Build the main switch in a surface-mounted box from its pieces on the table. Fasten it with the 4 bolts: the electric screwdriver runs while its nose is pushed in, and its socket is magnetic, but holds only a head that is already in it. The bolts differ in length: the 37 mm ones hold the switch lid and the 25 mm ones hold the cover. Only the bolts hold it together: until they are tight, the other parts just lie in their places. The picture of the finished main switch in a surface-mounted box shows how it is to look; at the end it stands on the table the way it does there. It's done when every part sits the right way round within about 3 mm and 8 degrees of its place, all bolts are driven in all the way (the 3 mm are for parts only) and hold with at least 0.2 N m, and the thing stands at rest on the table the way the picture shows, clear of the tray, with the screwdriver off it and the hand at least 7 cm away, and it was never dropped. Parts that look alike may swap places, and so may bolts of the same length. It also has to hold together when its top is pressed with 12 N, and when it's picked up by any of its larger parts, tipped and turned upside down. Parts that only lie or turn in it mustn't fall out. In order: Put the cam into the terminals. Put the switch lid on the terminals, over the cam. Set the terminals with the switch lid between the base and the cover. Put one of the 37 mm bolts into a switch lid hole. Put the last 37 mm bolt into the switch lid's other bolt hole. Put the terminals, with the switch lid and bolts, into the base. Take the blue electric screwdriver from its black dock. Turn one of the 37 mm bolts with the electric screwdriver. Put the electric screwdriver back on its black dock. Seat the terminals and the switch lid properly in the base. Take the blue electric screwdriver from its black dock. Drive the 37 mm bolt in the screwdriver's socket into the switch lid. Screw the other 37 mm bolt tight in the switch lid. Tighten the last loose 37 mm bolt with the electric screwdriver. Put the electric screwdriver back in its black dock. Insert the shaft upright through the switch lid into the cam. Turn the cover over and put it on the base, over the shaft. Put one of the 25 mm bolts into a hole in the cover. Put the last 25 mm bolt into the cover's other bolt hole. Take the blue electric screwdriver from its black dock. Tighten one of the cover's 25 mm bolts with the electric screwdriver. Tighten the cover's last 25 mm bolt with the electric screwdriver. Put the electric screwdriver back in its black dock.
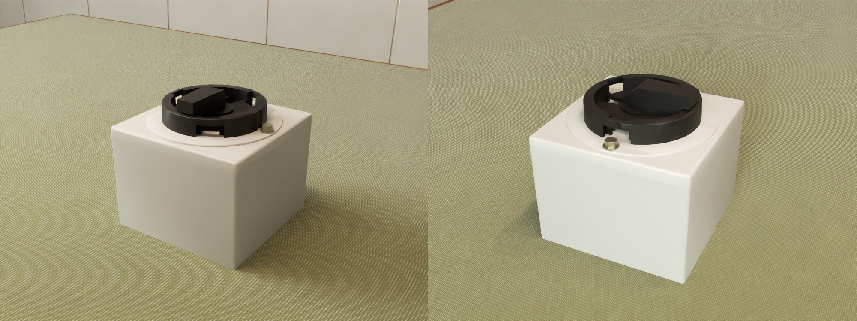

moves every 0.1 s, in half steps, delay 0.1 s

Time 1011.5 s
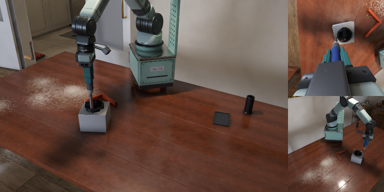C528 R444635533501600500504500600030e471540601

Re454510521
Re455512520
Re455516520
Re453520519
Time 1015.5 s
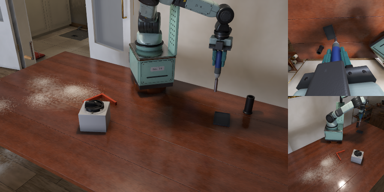C528 R593631569503600501405502531030e513553579

R605510528498472499500
R609512529498470499500
R609512527499470497500e601544503
R606518526499470497500
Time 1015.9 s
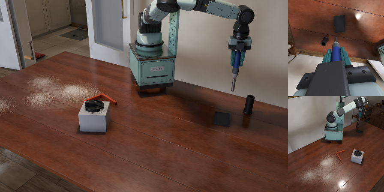C528 R612633574503600500401503513030e528558578

R603522527498470499500
R586526521498474499500
R567526516499482497500e564542513
R536520507499492497500
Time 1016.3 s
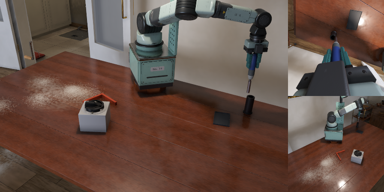C528 R633639579503600500400503492030e550570581

R516508504
R503500499500500500500
hold
hold
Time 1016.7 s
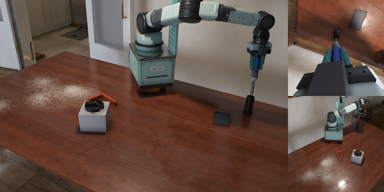C528 R635640580504600500400504491030e552571582

R500498500
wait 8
Re501508496
Re499520491
Re498528487
R500506500
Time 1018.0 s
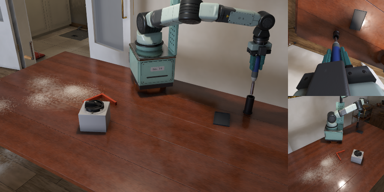C528 R635640580504600500400504491030e552573581

R501516498
R499524497e502518494
R500526500
R502532501499500502500
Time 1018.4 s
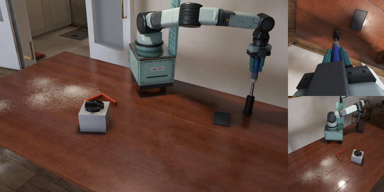C528 R635644579504600500400504491030e552578579

R504544499
R504554499501500504500
R504562499e515546495
R504560501499500502500e510554491
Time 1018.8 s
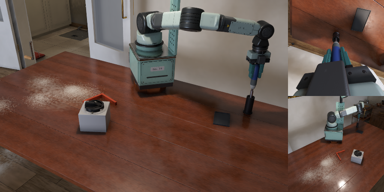C528 R636654580501600500400501491030e555585579

R502552501
R500538500
R500526500e503520497
R500514500
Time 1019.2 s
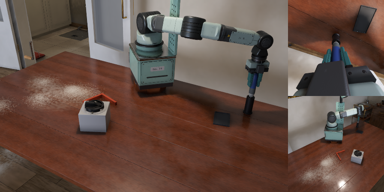C528 R636664579501600500400501491030e556592577

hold
hold
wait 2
R501500503500500500519
hold
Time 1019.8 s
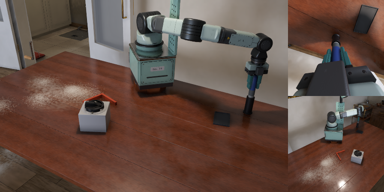C528 R636665579501600500400501492030e556592577

hold
hold
hold
hold
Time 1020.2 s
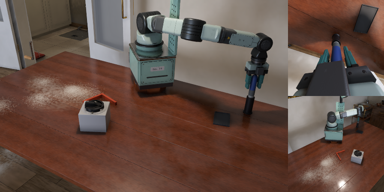C528 R636665580501600500400501492049e556592577

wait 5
R500490500
R500472500501500498500
R500450500
R501434498501500496500
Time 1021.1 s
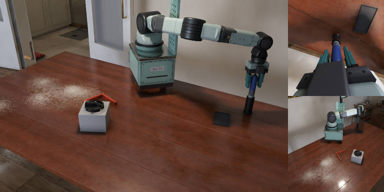C528 R636661580501600500400501492049e555589577

R503424499499500496500e487464502
R500424500499500496500
R500434500501500496500
R501448498501500496500
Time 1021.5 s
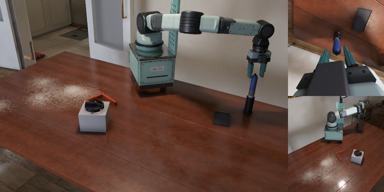C528 R637646580505600500400504491049e552581578

R500466500
R500486500
hold
hold
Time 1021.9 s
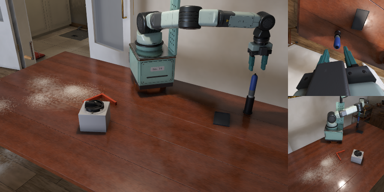C528 R637640579506600500401506492049e552579578

hold
hold
hold
hold
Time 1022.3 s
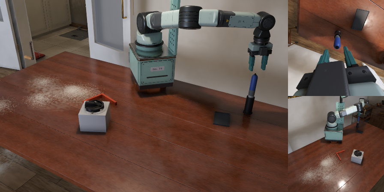C528 R637640580506600500401506491049e552579578

hold
hold
hold
hold
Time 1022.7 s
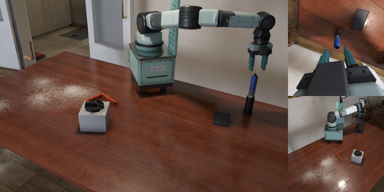C528 R637640580506600500401506491049e552579578

done
